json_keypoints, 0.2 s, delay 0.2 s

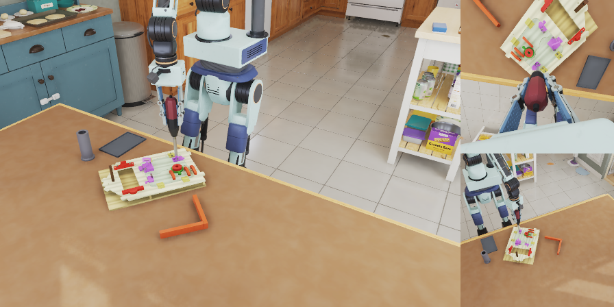R 488 156 180, -2 1 -100, 43 -90 -2, 34. Base. Camera 1338 923 773, -71 -46 -54, -54 84 0
{"arm": {"points": [490.3, 154.7, 299.6, 476.8, 180.5, 180.1, 500.2, 131.9, 179.1]}, "base": [0.0, 0.0, 0.000]}

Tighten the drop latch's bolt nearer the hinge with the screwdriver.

{"arm": {"points": [489.6, 155.0, 295.4, 482.9, 165.5, 175.7, 491.5, 147.5, 175.3]}, "base": [0.0, 0.1, 0.000]}
